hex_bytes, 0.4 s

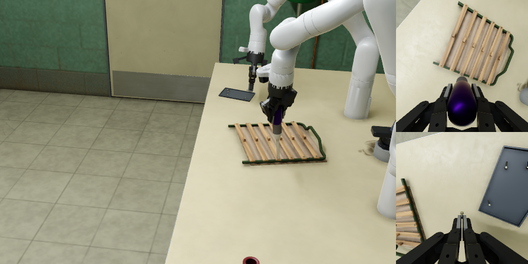R 254 798 1883, -10 94 -32, 9 33 94, 2. L 277 681 1373, 5 96 28, 85 -19 49, 36. Camera 884, 1 48 88, 100 -3 0

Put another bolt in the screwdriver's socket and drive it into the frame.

76971780395B7F64B9FFF7FE5EA82F5177F8764FFF
